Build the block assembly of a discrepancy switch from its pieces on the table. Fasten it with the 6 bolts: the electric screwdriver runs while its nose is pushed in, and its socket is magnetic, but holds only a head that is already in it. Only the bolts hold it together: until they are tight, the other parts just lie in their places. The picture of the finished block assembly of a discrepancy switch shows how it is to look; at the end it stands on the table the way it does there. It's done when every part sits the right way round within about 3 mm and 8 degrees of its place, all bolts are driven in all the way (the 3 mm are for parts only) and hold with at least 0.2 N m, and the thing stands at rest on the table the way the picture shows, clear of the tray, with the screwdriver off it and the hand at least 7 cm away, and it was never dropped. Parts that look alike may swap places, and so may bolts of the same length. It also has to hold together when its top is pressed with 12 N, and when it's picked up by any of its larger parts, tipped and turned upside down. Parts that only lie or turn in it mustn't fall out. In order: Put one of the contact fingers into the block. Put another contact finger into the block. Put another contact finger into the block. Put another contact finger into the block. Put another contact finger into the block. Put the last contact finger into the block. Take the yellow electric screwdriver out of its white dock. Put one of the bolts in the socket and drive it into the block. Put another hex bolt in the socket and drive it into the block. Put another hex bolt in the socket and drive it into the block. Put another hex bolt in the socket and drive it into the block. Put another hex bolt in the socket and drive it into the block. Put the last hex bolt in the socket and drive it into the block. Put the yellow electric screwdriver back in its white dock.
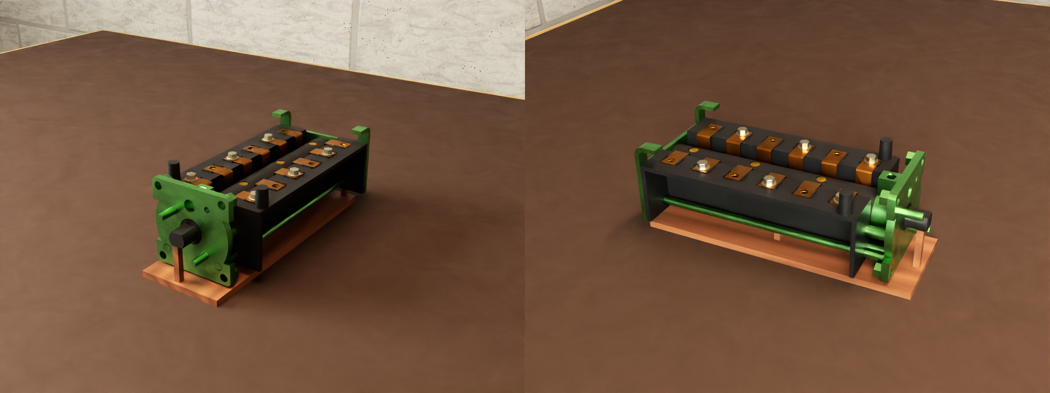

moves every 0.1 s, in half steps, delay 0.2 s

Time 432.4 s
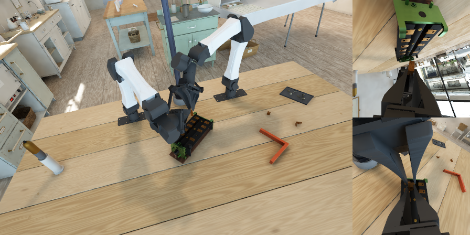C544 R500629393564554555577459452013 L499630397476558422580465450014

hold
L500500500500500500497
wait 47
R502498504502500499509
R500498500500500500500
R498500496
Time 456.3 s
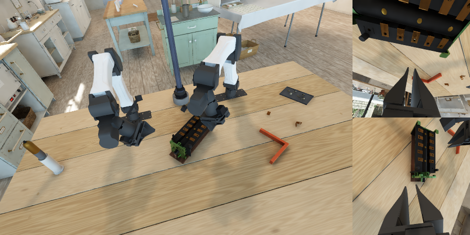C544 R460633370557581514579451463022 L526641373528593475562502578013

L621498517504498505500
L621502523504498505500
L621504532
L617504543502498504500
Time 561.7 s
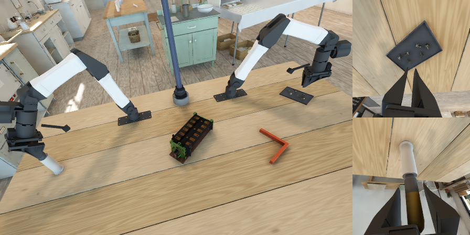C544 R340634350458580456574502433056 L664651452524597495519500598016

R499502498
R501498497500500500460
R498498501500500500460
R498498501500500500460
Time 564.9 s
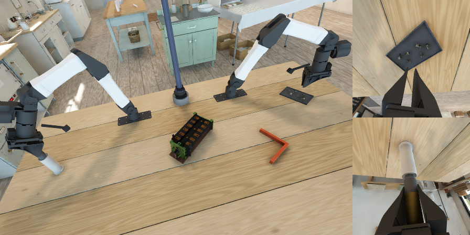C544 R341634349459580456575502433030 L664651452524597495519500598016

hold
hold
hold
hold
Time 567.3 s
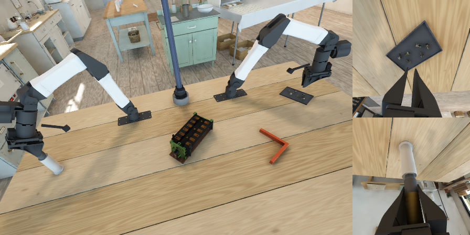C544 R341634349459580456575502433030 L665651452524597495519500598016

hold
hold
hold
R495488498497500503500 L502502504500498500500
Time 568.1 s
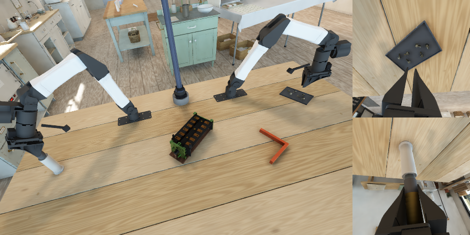C544 R341633349459580456575502434030 L664652452524597496516500599016

R490396487 L473514534495450513500
R493386488491500508500 L472512536495442513500
R494384487 L473508538495436513500
R497386488 L474508535495436513500
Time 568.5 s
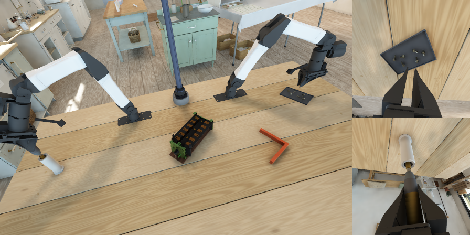C544 R341621349458579455575502433030 L661654457518598498490503599016

R499392487492498508500 L478508534495440513500
R510398483492496508500 L482512528496450511500
R526408475491490508500 L487522521499462507500
R553418466487484510500 L490526513500476504500
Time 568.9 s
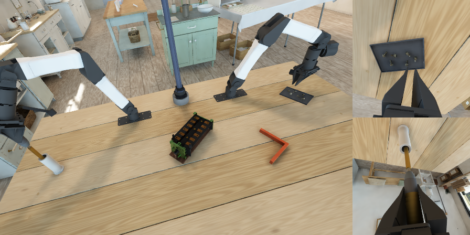C544 R341607348458579455575502434030 L658655462512599500459504591016

R579424457485476511500 L494520507
R598430449483472512500 L497514503
R609428444480468513500
R619426448477466512500
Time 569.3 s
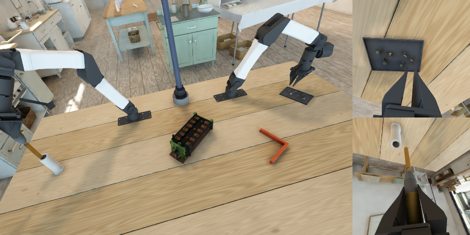C544 R353597342462577448582502443030 L656658464510600501448504585016

R624428455477466512500
R625436461478466510500
R628444464479464507500
R629448470479464507500
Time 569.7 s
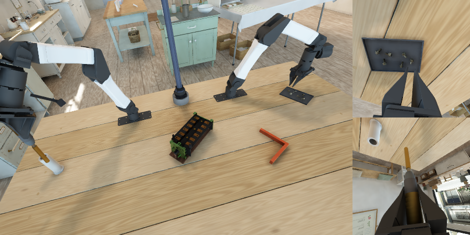C544 R374590334471572437592502460030 L656658464510600501448504585016

R631450476478464505500
R633450484478462505500
R630452489477462503500
R631452495477462501500
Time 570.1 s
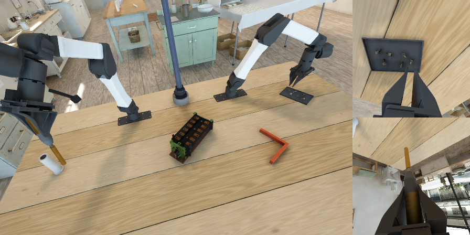C544 R396586331485568428598502481030 L656658464510600501448504585016

R631452500477462501500
R634452507478462501500
R639454514478460499500
R638458521477460497500
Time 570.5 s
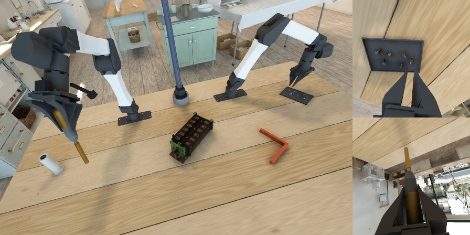C544 R419584332502565424600501504030 L656658464510600501448504585016

R636460528479460496500
R633462536479462496500
R632464538481462495500
R631466545480460494500
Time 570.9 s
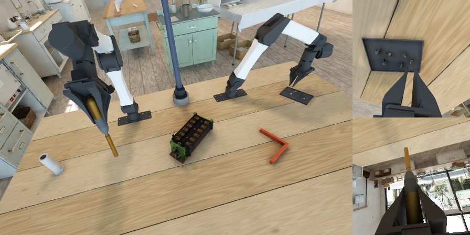C544 R442582337521561424596501528030 L656658464510600501448504585016

R627468551482460493500
R621472558483460490500
R619474562484460489500
R616476565484460489500
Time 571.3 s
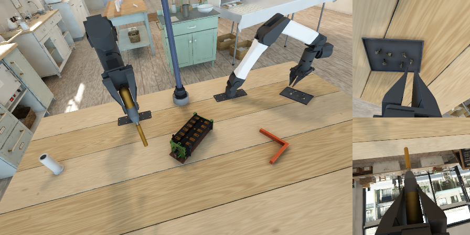C544 R463582346540559430587501550030 L656658464510600501448504585016

R614480570484460489500
R610484577486460489500
R606486583489460490500
R600488585489460490500
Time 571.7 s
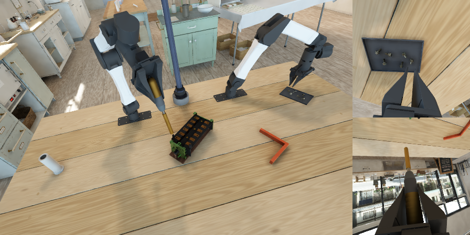C544 R482584359557557441572501570030 L656658464510600501448504585016

R596490591490462487500
R590492596490462487500
R586492602492460486500
R580494605493460488500
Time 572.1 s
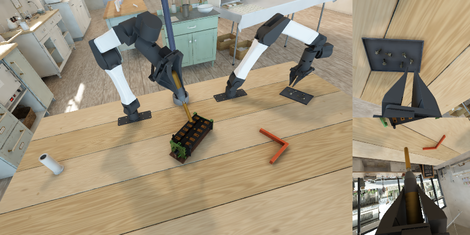C544 R497588375569557456554500584030 L656658464510600501448504585016

R575496607493462488500
R571498613494462487500
R564500616494462487500
R554500609497464488500
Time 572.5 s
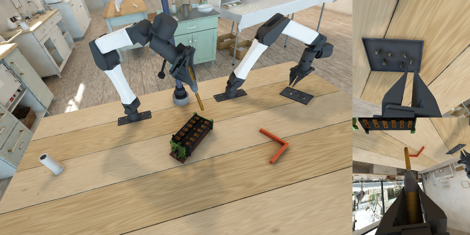C544 R509594394577558473533500595030 L656658464510600501448504585016

R545498598497470488500
R536490574496478486500
R530484548496486486500
R522478525498492486500
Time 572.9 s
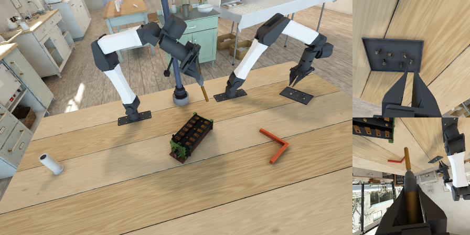C544 R515599411580559488514500599030 L656658464510600501448504585016

hold
hold
hold
hold
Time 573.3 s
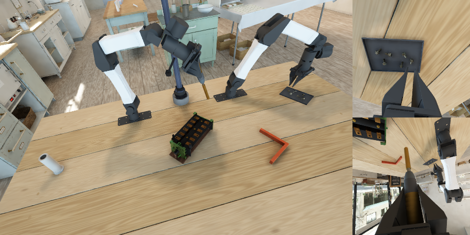C544 R516600414580559491511500599030 L656658464510600501448504585016

hold
hold
hold
hold
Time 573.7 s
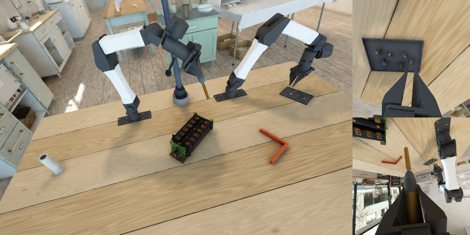C544 R516600414580559491511500599030 L656658464510600501448504585016

hold
hold
hold
hold
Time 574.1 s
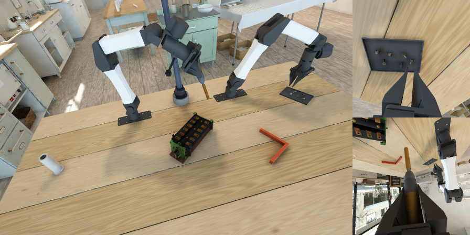C544 R516600414580559491511500599030 L656658464510600501448504585016

hold
hold
hold
hold
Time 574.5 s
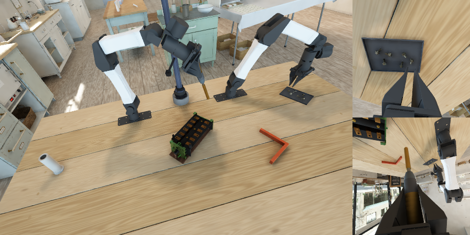C544 R516600414580559491511500599030 L656658464510600501448504585016

hold
hold
hold
hold
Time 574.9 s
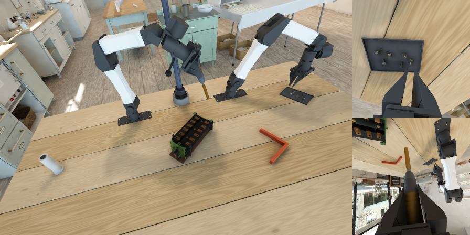C544 R516600414580559491511500599030 L656658464510600501448504585016

hold
hold
hold
hold
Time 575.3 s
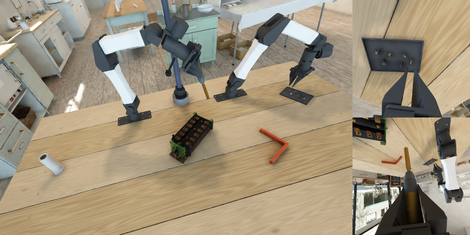C544 R516600414580559491511500599030 L656658464510600501448504585016

hold
hold
hold
hold
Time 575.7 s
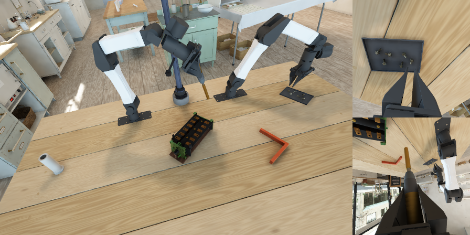C544 R516600414580559491511500599030 L656658464510600501448504585016

hold
hold
hold
hold
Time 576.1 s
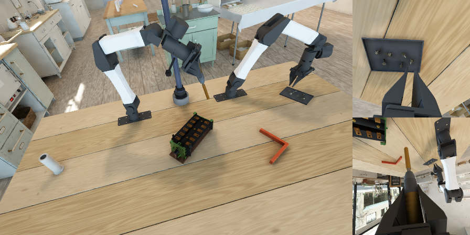C544 R516600414580559491511500599030 L656658464510600501448504585016

hold
hold
L499506503
L499510503
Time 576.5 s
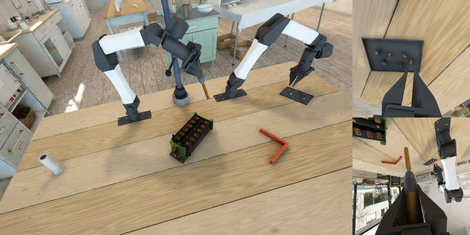C544 R516600414580559491511500599030 L656658464509600501448504585016

L501518502
L501528502501496502500
L502536504
L500538504498496501500
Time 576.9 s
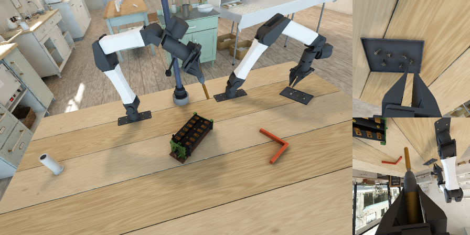C544 R516600414580559491511500599030 L656661464510600501447504585016

L499534503
L499528503
L500520500
L500514500
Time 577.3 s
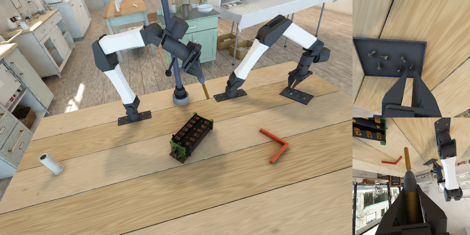C544 R516600414580559491511500599030 L656666464510600501446504584016

hold
hold
hold
hold
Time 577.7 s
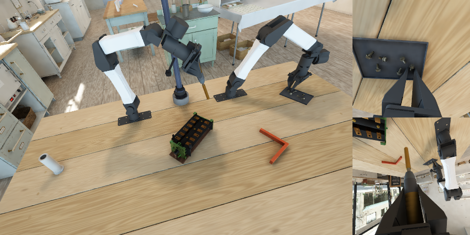C544 R516600414580559491511500599030 L657667464510600501446504584016

hold
hold
hold
hold
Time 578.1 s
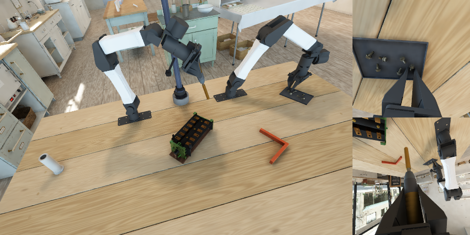C544 R516600414580559491511500599030 L657667464510600501446504584016

hold
hold
hold
hold
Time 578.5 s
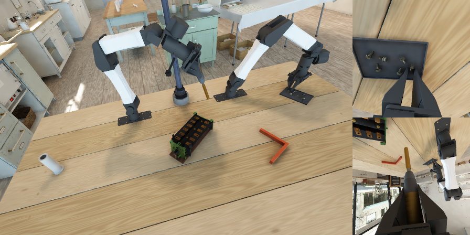C544 R516600414580559491511500599030 L657667464510600501446504584016

hold
hold
hold
hold
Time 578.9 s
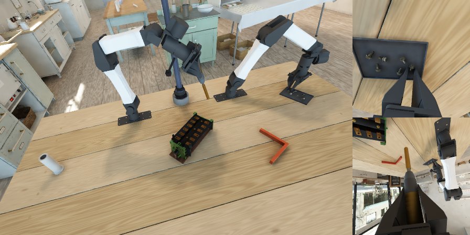C544 R516600414580559491511500599030 L657667464510600501446504584016

hold
hold
hold
hold
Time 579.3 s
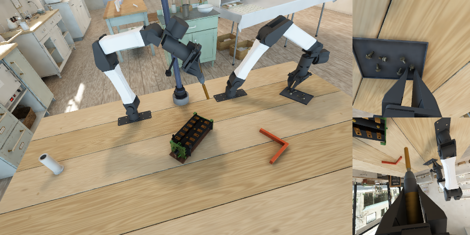C544 R516600414580559491511500599030 L657667464510600501446504584016

hold
hold
hold
hold
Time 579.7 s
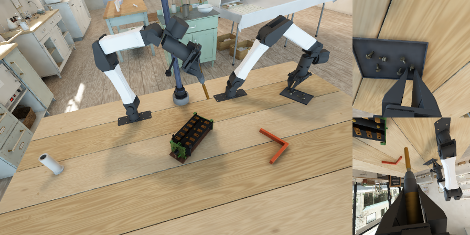C544 R516600414580559491511500599030 L657667464510600501446504584016

hold
hold
hold
hold
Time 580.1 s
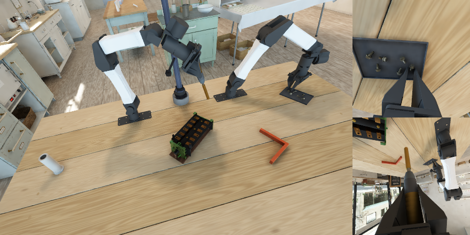C544 R516600414580559491511500599030 L657667464510600501446504584016

hold
hold
hold
hold
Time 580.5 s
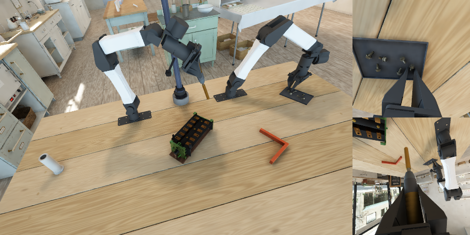C544 R516600414580559491511500599030 L657667464510600501446504584016

hold
hold
L500504500
L499502498500500500497
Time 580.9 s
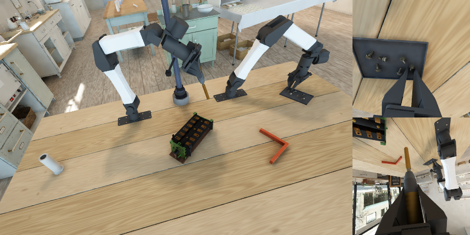C544 R516600414580559491511500599030 L657667464510600501446504584016

L499500498
L500500500500500500497
hold
L498500501500500500497
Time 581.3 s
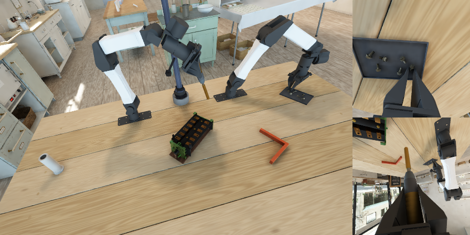C544 R516600415580559491511500599030 L657667464510600501447505585010

hold
L499500498501500502497
hold
hold
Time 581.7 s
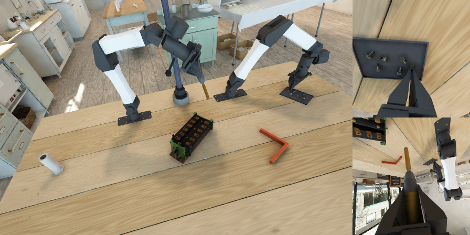C544 R516600415580559491511500599030 L657667464510600501447505584003

hold
hold
L503500501500500500506
hold
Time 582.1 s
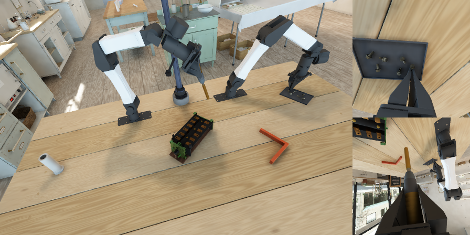C544 R516600415580559491511500599030 L656667464509600501447504584003

hold
L501502497500500500506
hold
L501502502
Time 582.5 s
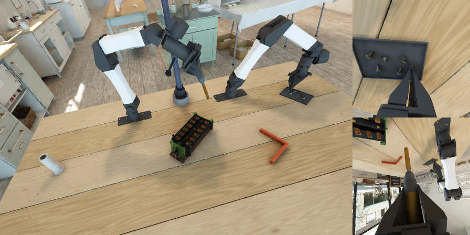C544 R516600415580559491511500599030 L657667464510600501447504584004

hold
hold
hold
hold
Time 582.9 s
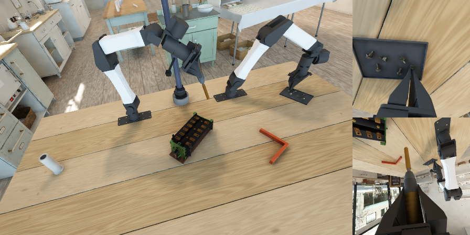C544 R516600415580559491511500599030 L657667464510600501446504584004

hold
hold
hold
hold
